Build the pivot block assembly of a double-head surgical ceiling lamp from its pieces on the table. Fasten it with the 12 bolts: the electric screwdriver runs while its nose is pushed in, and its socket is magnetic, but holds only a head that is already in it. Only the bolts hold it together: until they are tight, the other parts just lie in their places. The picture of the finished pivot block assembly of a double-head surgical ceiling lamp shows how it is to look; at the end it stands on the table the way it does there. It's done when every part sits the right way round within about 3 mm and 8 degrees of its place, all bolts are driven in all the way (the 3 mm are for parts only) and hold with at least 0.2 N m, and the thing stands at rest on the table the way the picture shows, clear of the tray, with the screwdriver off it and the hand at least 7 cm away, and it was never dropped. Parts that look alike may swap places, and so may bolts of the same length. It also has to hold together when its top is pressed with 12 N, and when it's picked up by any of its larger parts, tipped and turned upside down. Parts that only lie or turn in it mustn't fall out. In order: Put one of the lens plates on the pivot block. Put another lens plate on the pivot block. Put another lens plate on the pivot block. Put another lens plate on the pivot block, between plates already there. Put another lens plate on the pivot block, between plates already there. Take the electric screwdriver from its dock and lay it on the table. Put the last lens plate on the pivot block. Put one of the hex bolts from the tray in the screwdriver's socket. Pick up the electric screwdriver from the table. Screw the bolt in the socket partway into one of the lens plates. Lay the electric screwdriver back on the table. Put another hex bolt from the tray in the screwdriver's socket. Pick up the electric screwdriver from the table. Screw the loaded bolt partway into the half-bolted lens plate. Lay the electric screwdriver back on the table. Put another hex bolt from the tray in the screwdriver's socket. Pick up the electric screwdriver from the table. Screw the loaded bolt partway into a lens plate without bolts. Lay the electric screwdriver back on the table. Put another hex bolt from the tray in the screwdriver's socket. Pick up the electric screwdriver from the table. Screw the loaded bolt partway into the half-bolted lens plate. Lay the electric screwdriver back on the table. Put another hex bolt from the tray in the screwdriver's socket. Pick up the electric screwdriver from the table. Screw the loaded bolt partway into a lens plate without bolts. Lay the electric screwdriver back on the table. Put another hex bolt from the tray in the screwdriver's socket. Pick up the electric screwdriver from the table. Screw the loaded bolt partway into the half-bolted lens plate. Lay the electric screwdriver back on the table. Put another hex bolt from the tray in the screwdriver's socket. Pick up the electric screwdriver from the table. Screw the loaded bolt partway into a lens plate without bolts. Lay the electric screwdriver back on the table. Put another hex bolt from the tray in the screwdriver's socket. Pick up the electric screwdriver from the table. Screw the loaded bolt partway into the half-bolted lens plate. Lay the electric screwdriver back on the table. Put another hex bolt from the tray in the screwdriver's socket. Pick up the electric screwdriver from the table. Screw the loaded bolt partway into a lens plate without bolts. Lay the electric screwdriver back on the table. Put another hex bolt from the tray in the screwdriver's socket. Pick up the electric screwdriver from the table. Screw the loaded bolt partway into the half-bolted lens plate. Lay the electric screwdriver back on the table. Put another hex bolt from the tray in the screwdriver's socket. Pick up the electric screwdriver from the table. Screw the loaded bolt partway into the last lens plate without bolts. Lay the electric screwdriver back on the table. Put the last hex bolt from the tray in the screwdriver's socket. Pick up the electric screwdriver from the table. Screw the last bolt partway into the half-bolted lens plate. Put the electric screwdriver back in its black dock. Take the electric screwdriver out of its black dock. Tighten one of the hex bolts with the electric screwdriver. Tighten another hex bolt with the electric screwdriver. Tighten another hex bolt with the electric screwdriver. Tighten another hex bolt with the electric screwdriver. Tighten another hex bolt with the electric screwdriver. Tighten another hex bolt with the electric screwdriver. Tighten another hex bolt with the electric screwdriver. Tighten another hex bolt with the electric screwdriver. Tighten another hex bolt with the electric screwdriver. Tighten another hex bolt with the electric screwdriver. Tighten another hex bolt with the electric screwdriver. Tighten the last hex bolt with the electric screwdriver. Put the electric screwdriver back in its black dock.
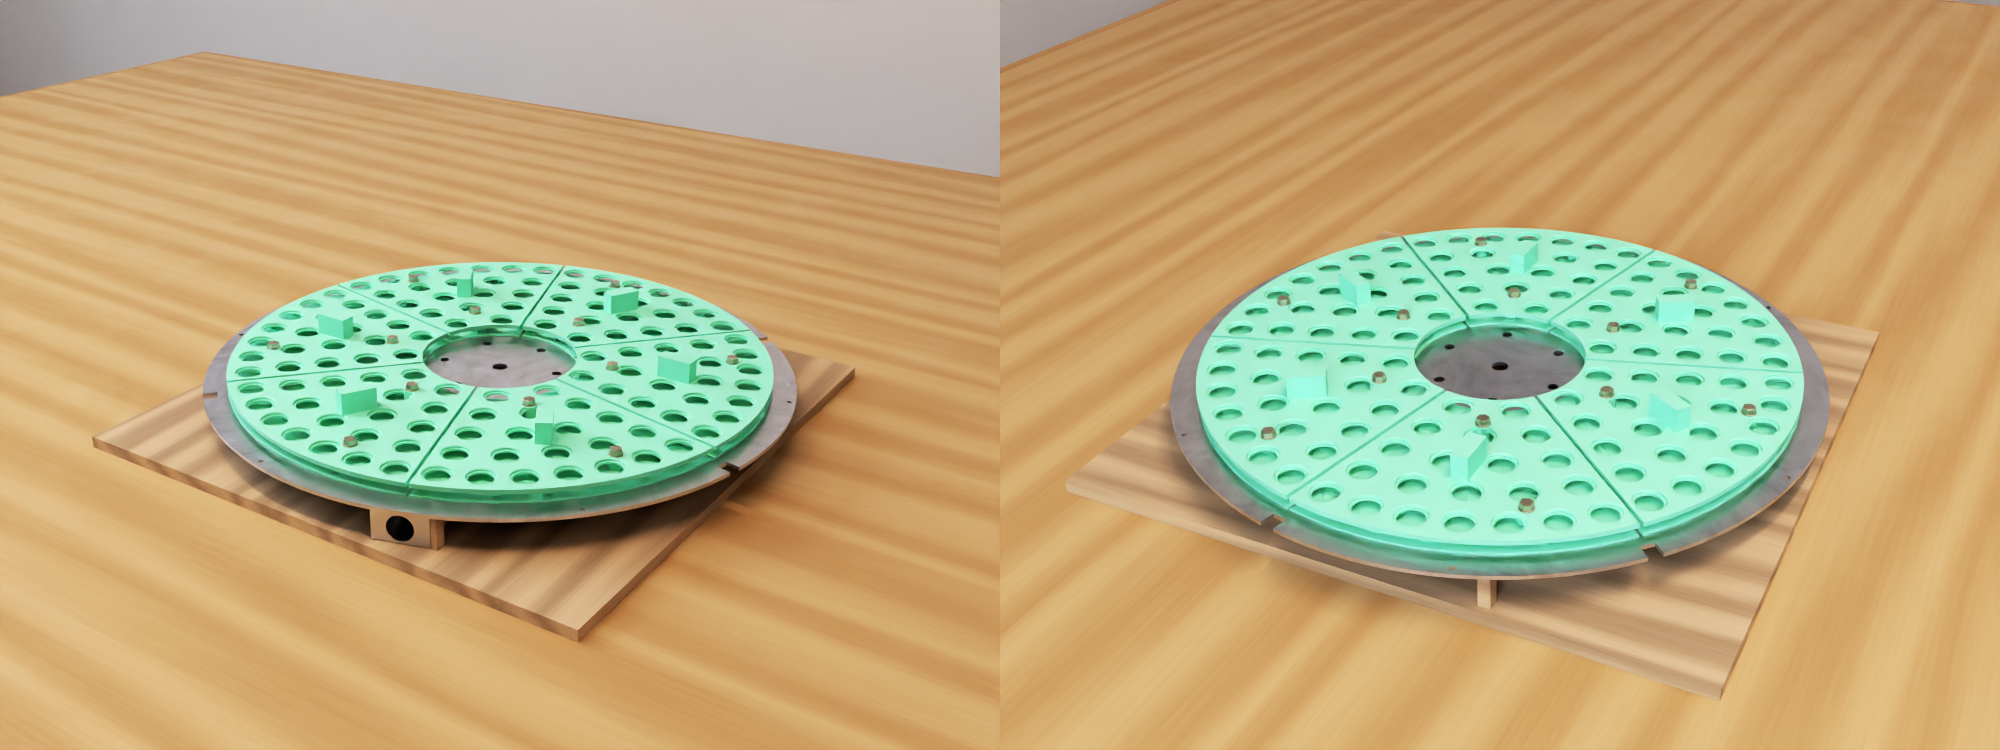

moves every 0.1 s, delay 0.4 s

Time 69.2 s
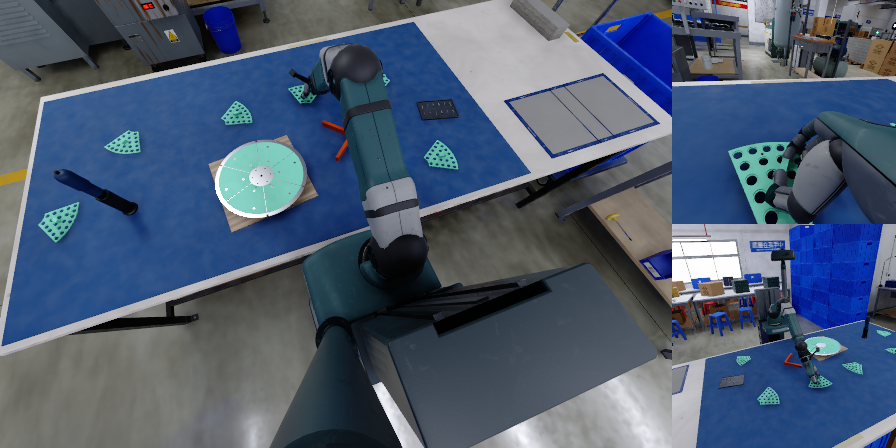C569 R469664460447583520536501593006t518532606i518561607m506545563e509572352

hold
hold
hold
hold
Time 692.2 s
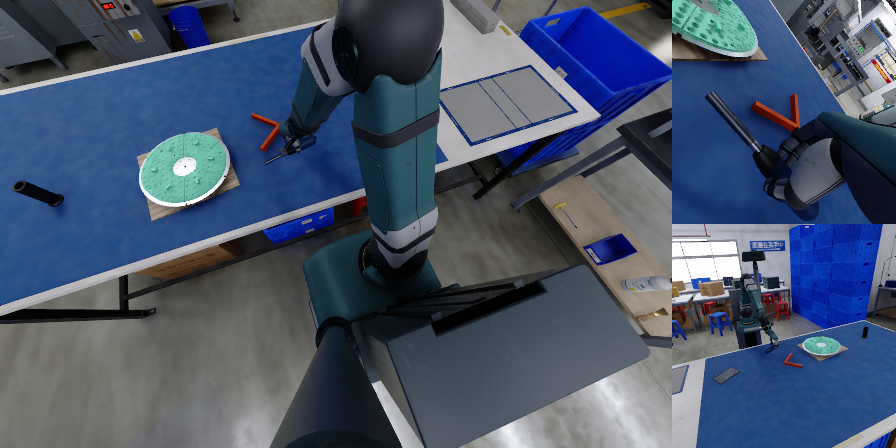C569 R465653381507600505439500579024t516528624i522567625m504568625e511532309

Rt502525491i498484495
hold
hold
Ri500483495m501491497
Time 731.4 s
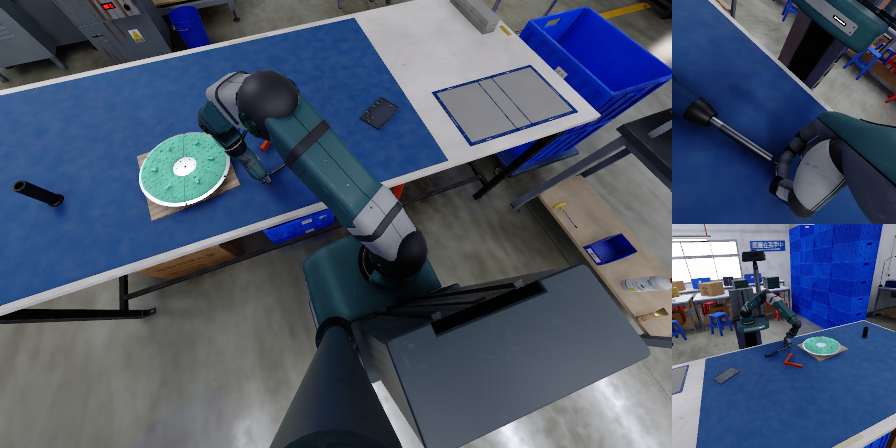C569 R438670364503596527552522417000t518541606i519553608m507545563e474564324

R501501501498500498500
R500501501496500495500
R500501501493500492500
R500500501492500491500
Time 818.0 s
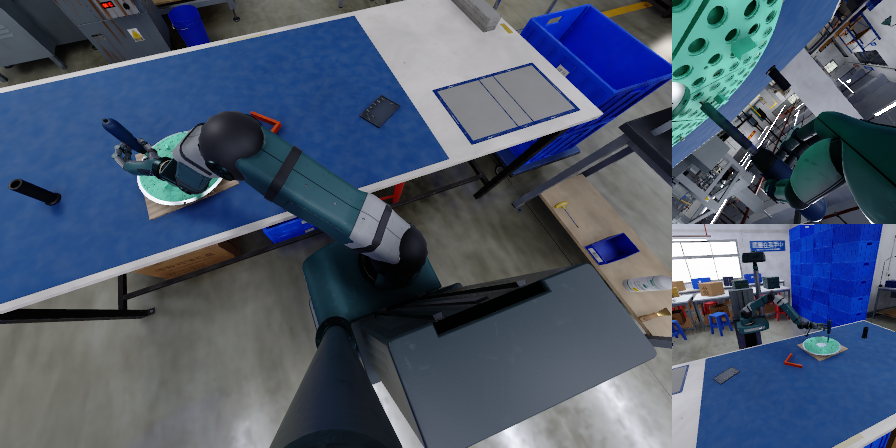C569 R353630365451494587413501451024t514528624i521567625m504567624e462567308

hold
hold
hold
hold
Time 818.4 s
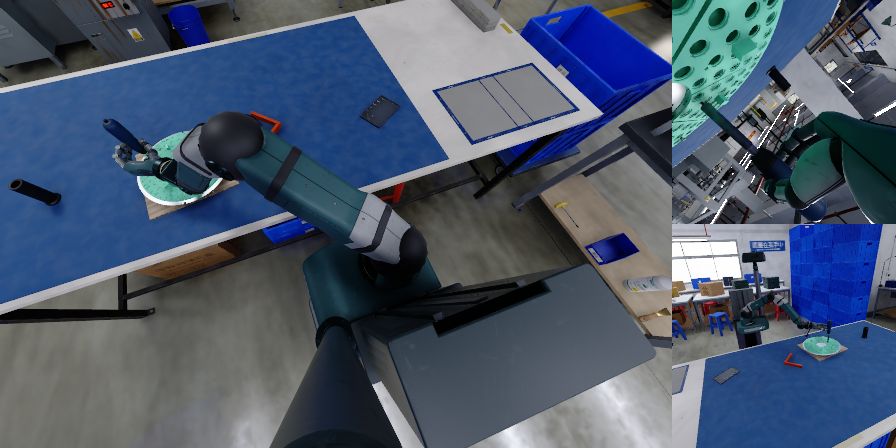C569 R353630365451494587413501451024t515528624i521567625m504567624e462567308

hold
hold
hold
hold
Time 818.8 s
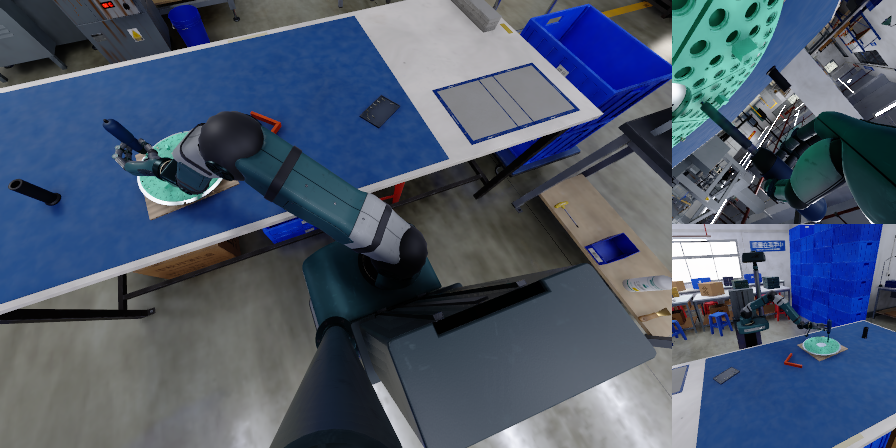C569 R353631365451494587413501451024t515528624i521567625m504567624e462567308

hold
hold
hold
hold
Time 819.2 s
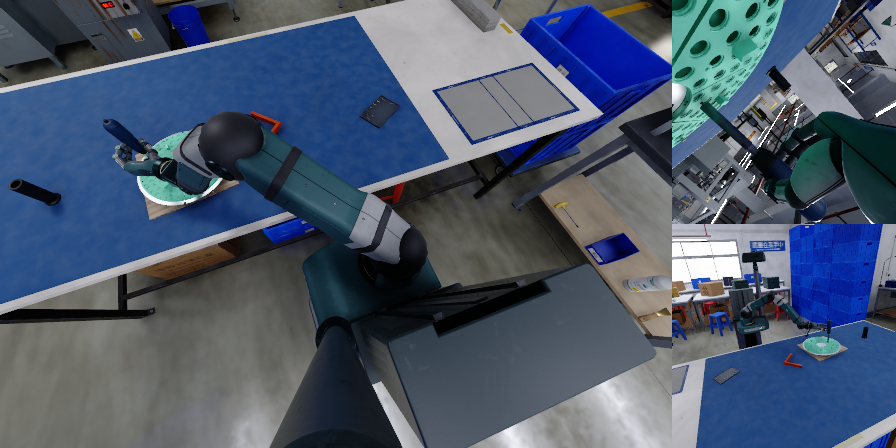C569 R353631365451494587413501451024t515528624i521567625m504567624e462567308

Rt503523492
hold
hold
Rt503524492
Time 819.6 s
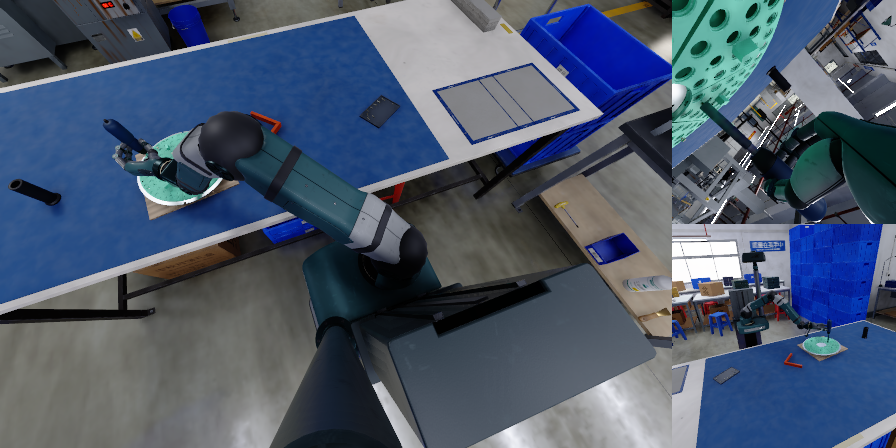C569 R353631365451494587413501451024t515528624i521567625m504567624e462567308

R500499501
R500493501e499492500
R500489500
R500487500e499487500
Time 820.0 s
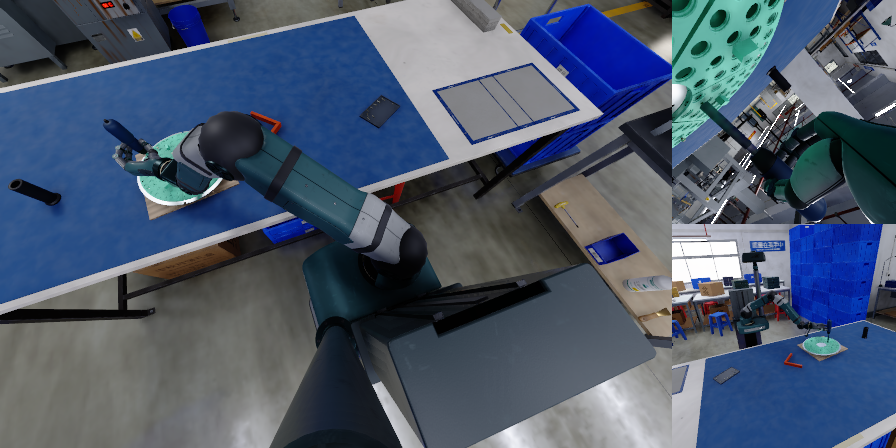C569 R353631365451494587413501451024t515528624i521567625m504567624e462567308

hold
hold
hold
hold
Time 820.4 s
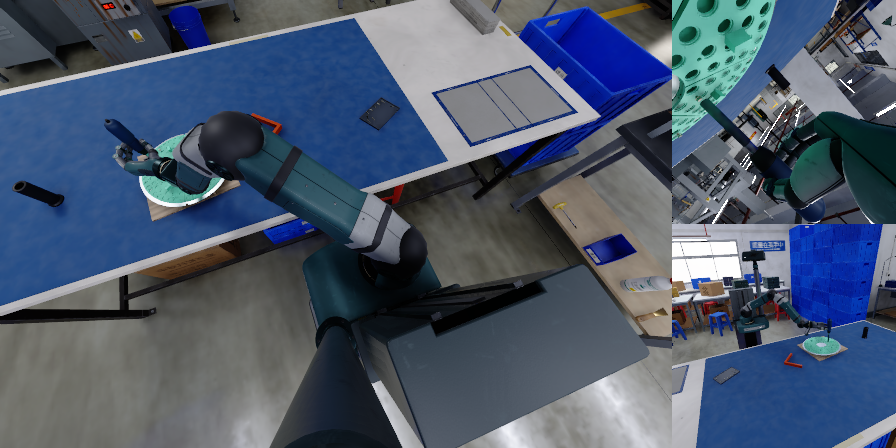C569 R353631365451495587413502451024t516528624i521567625m504567624e462567308

hold
hold
hold
hold
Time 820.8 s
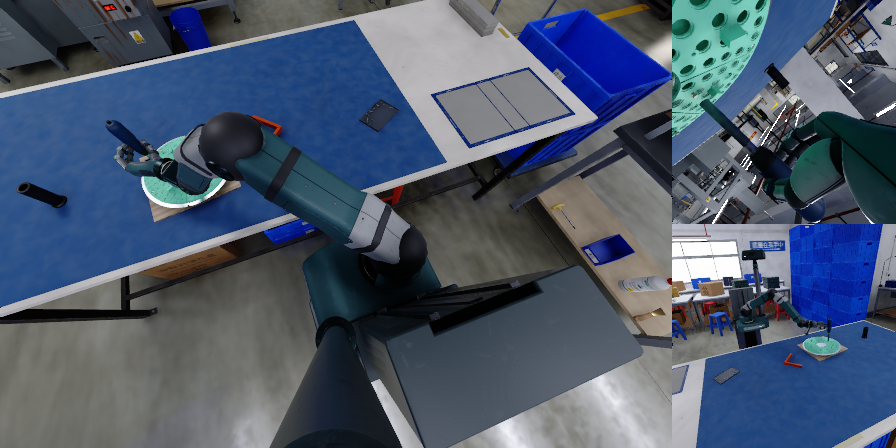C569 R353632365451495587413502451024t516528624i521567625m504567624e462568308

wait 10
Rt501524491
hold
R501495500
R501487500i499483494
R501478500t501525491
R502474500499500500500i499482494
R508477503496501500500
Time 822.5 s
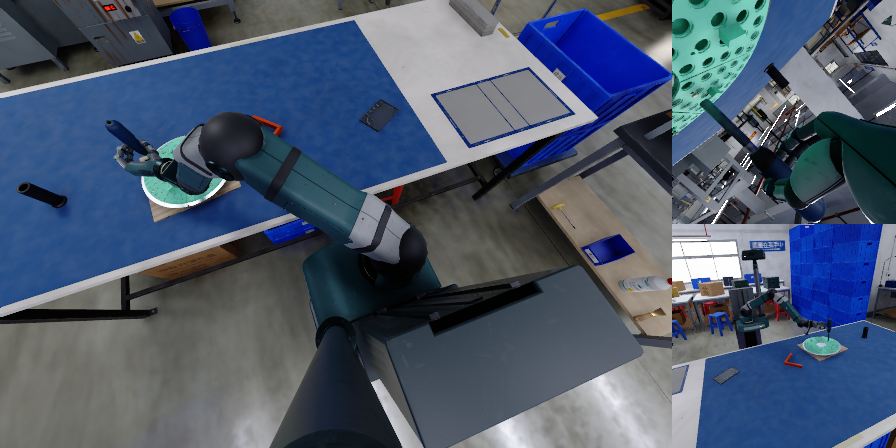C569 R353632365451495587413502451024t516528624i521567625m504567624e462568308

R520487509492502499500
R530497514488504498500
R536502517485505498500
R538504518483506498500
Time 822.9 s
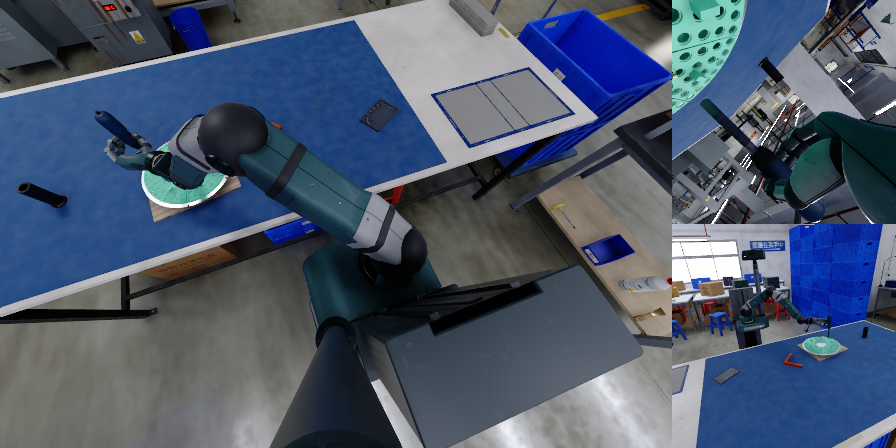C569 R354623365451496587413501451024t516528624i521567625m504567624e465563307

R540505519483507498500m501491497
R540505518483508499500
R538504517483508499500t500526491
R537504516482509499500
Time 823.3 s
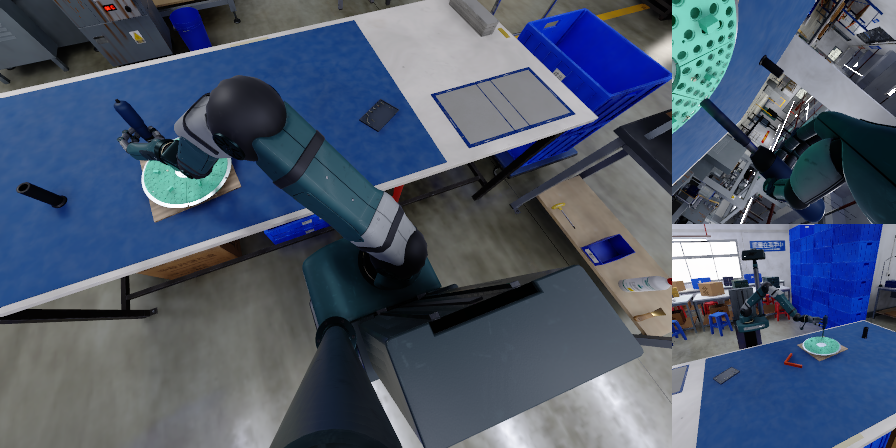C569 R367623370456513589410494457024t516528624i521567625m504567624e472554307

R536504515481509499500t500525491
R536505514481510499500t501525491i499483494
R536504513481511500500i499484495m500492497
R536503512481512500500t502524492
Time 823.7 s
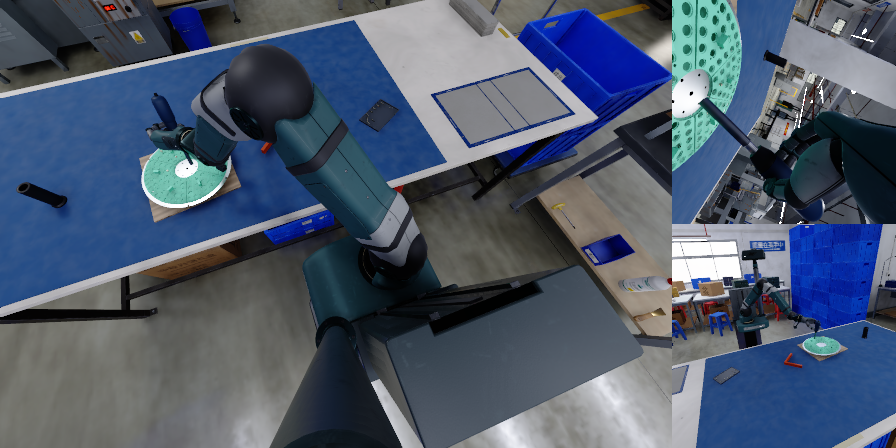C569 R383626376466536587406487469024t516528624i521567625m505567624e481547308

R537503511481512500500
R536505509482513501500
R536506508482514501500
R536506508482514501500
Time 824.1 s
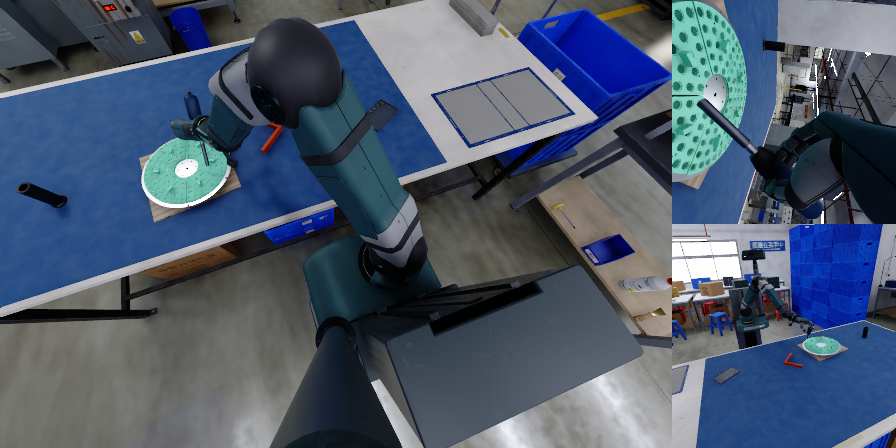C569 R398629381479559578403481488024t515528624i521566625m505568625e489541308

R536505507482515501500
R536504507482516501500
R538505507482517501500
R539506506483517501500
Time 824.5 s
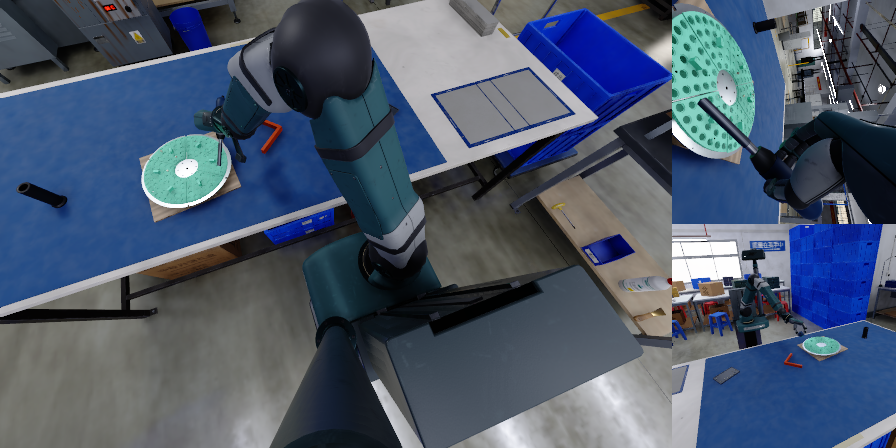C569 R413632384491578562403479513024t515528624i521566625m505567625e496537307

R539506504485517502500i499485495
R541506502486517502500t503524492
R544507501487517501500
R545507500488516501500
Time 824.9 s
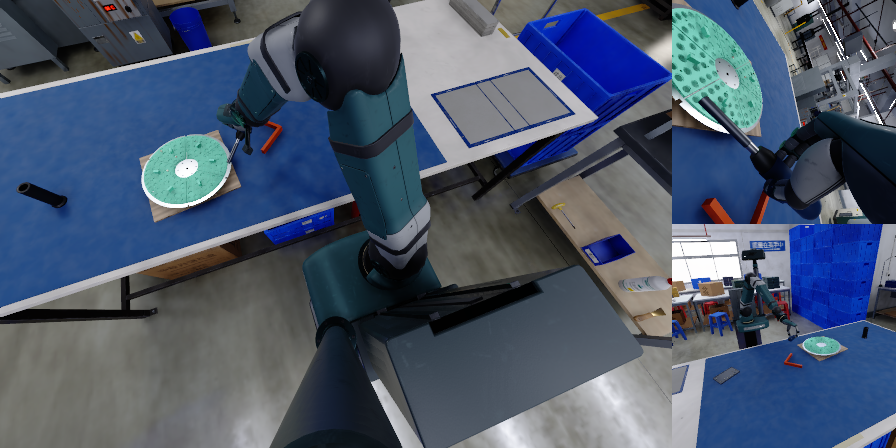C569 R429636385501592540410484540024t515528624i521566625m505567625e502534307

R545508499490516501500
R543510498492514501500i499484495
R538515497493512500500
R529520497495509500500
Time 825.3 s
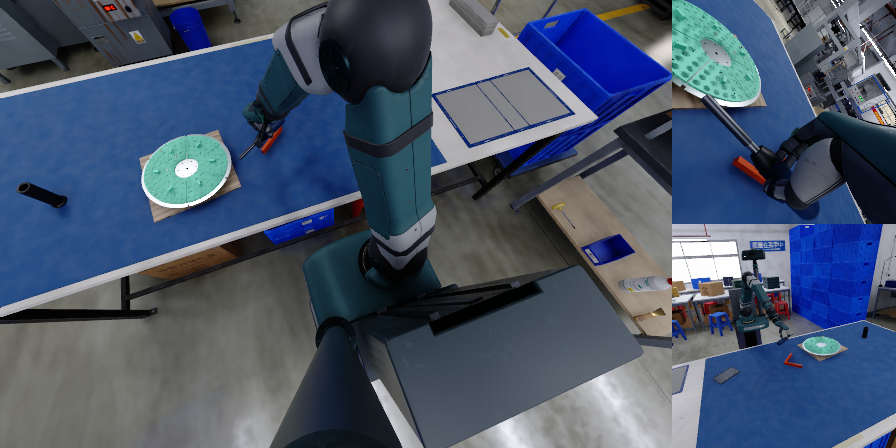C569 R446639384506598519423492563024t515528624i521567625m505567625e508532306

R519525499497506500500m499492497
R510524500
R505520501
R502513501t503523492
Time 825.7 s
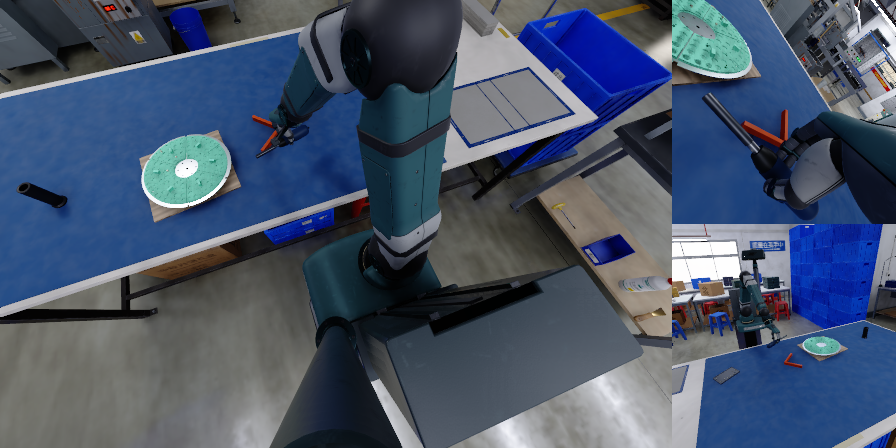C569 R462645382506600507437499578024t515528624i521567625m505567625e513530305

hold
R501500500i499485495
hold
Rt502523492
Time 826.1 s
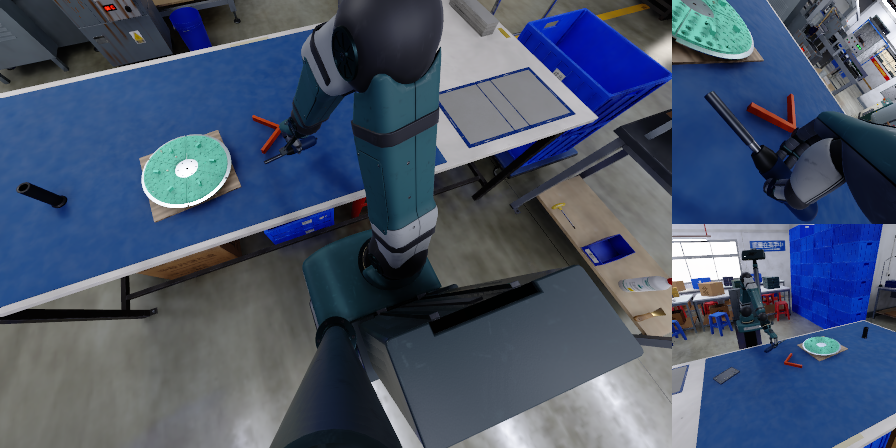C569 R466654382507600505440500580024t515528624i521567625m504567625e511533310

hold
Ri500484495
hold
hold
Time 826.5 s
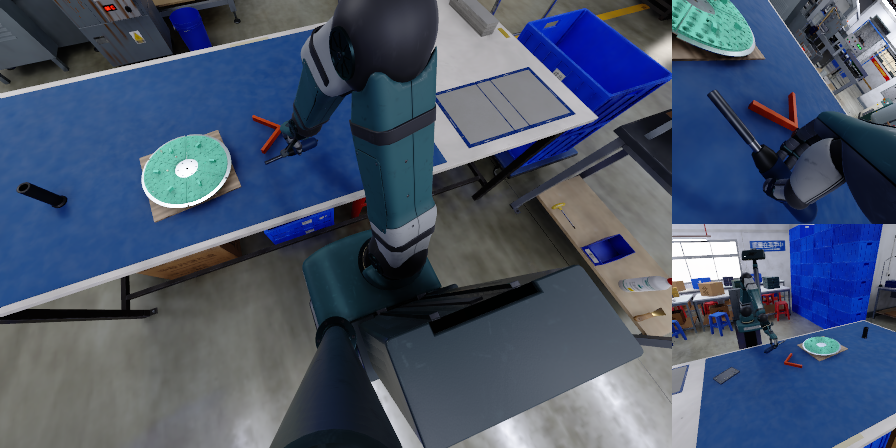C569 R466655382507600505440500580024t516528624i520567625m504567624e511533311

hold
hold
R500504499
R499510498m501493497
R499512498500499500500t501523492
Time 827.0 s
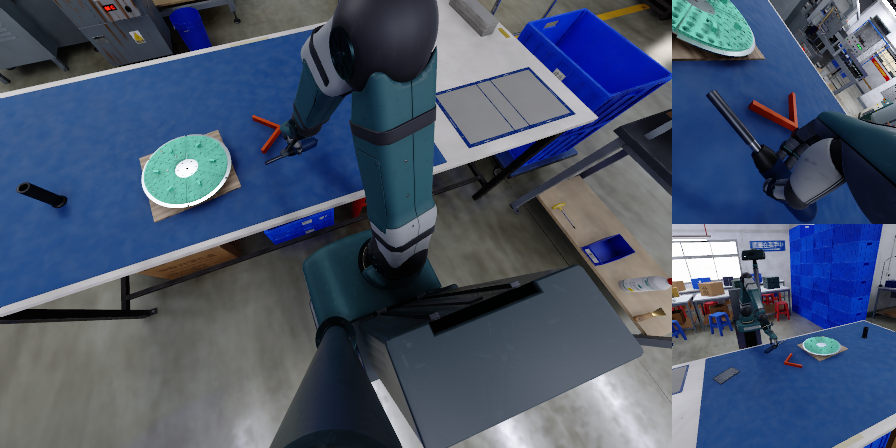C569 R466655382507600505440500580024t516528624i521567625m504567624e511533311

R500509499
R501507499
R501506499
R500506500
R500506500
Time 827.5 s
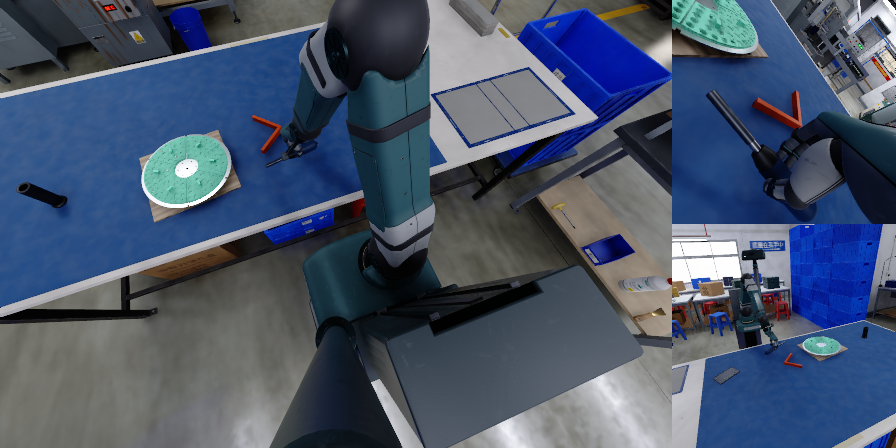C569 R465659381507600505439500580024t516528624i521567625m504567624e509535313

R500506500t503523492
R500506500
R500505500
R500505500
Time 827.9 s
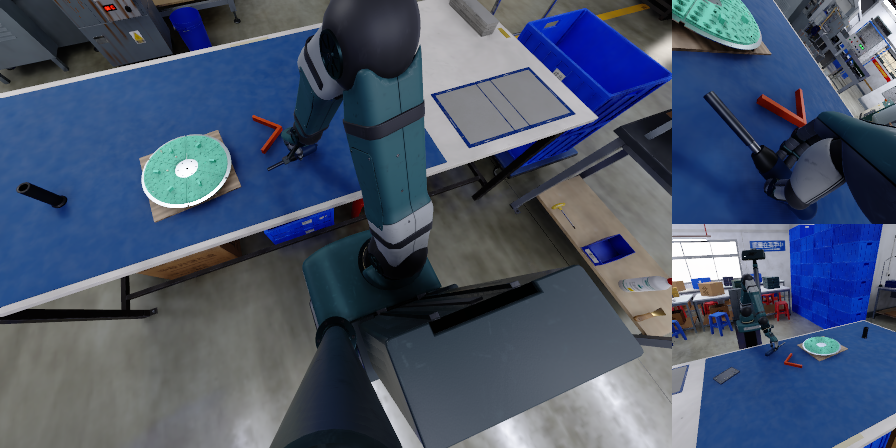C569 R465662381507600505439500579024t515528624i521567625m505567624e508536315

R501506499t502524492
R501506500
R501504500t502524491
R500501500t502525491
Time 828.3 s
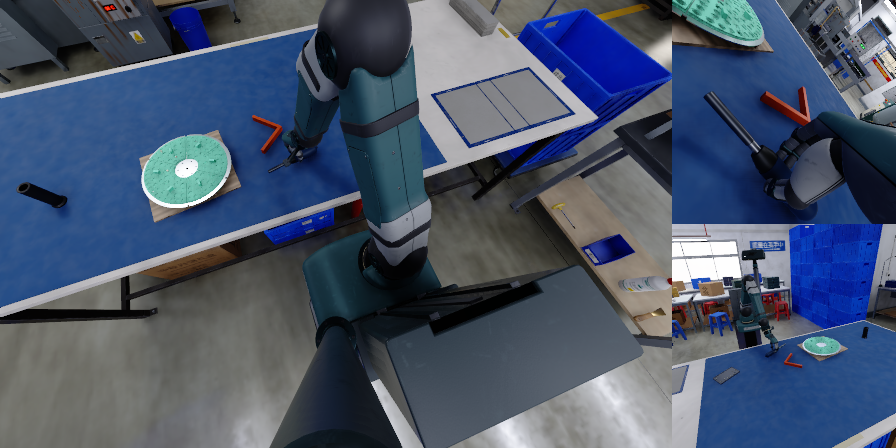C569 R465665381507600505439500579024t516528624i521567625m505567624e507537317

Ri499483495
Rt502526490i499483494m500492497
hold
hold
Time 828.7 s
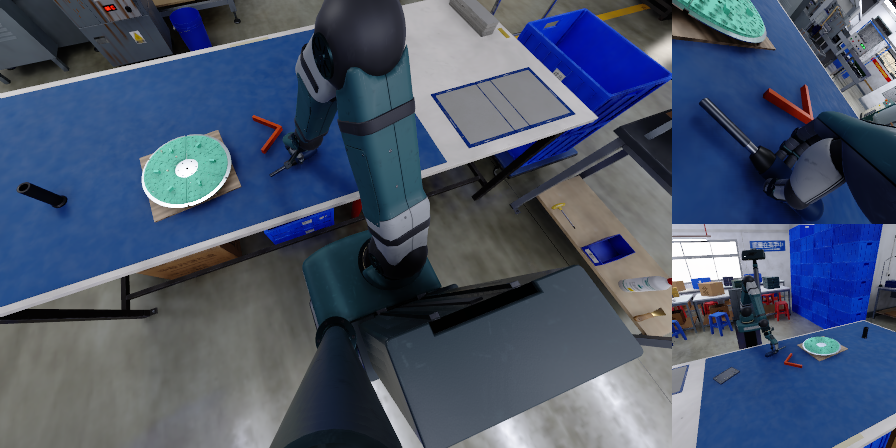C569 R465667381507600505439500579024t516528624i521567625m505567624e506538319

Rt502526491
hold
hold
R500502500t501518495i500489497m500495499
Rt500504499i500497500m500499500
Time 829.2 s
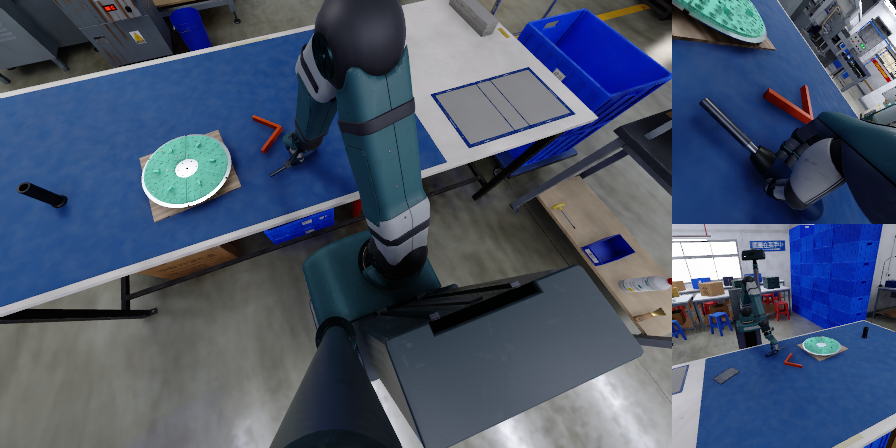C569 R465667381507600505439500579024t516528624i521567625m505567624e506538319

Rt500499500i500502500m500502500
Rt500497500i500504500m500504500
Rt500493500i500507500m500507501
R500500500t499483500i500515500m500516501
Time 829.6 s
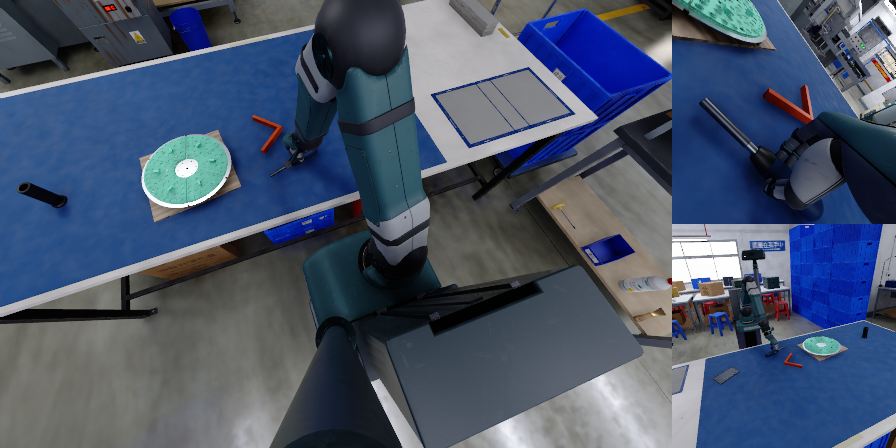C569 R465667381507600505439500579024t516527624i521566625m504567623e506538319

Rt499485500i500512500m500511501
Rt499491500
Rt500498500
Rt500501500
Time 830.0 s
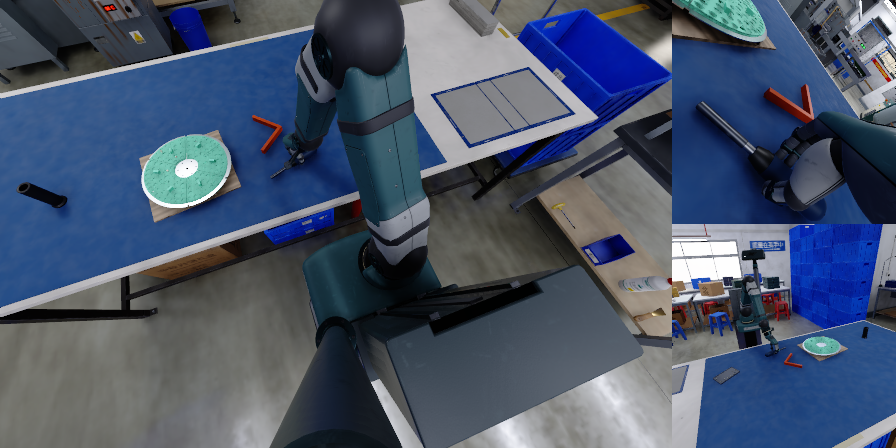C569 R465667381507600505439500579032t516524624i521570625m504571624e506539319

R500499500t500499500i500502500m500503500
R500496500
R501492499
R501486499
R500481499
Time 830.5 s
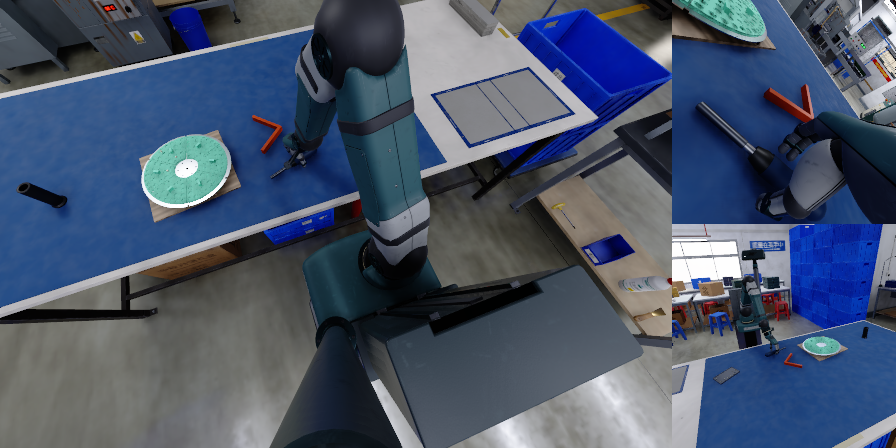C569 R465667381507600505439500579056t515511624i521582625m504581625e506539319

R500477500
R500478500
R500487500
R500496500
